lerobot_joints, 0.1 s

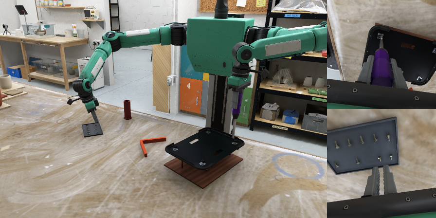R joints 83 56 -113 71 -71 71 47, 588 -477 42, -20 16 -97, -62 -78 0, 9. L joints 109 53 -112 115 -83 79 137, 525 259 261, 0 0 -100, 98 -19 0, 29. Torso joints 661. Base. Camera 1539 510 650, -80 -47 -38, -51 86 1
{"right_j1.pos": 82.7, "right_j2.pos": 55.9, "right_j3.pos": -113.1, "right_j4.pos": 70.8, "right_j5.pos": -71.3, "right_j6.pos": 70.6, "right_j7.pos": 47.4, "right_grip.pos": 8, "left_j1.pos": 108.9, "left_j2.pos": 53.3, "left_j3.pos": -111.8, "left_j4.pos": 114.6, "left_j5.pos": -82.5, "left_j6.pos": 79.5, "left_j7.pos": 137.4, "left_grip.pos": 26, "t1.pos": 660.6, "forward.pos": 0.0, "left.pos": 0.0, "turn_left.pos": 0.0}

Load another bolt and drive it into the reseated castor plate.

{"right_j1.pos": 82.7, "right_j2.pos": 55.9, "right_j3.pos": -113.1, "right_j4.pos": 70.9, "right_j5.pos": -71.3, "right_j6.pos": 70.6, "right_j7.pos": 47.4, "right_grip.pos": 8, "left_j1.pos": 109.4, "left_j2.pos": 53.3, "left_j3.pos": -111.4, "left_j4.pos": 114.5, "left_j5.pos": -81.9, "left_j6.pos": 80.1, "left_j7.pos": 137.3, "left_grip.pos": 17, "t1.pos": 660.7, "forward.pos": 0.0, "left.pos": 0.1, "turn_left.pos": 0.0}
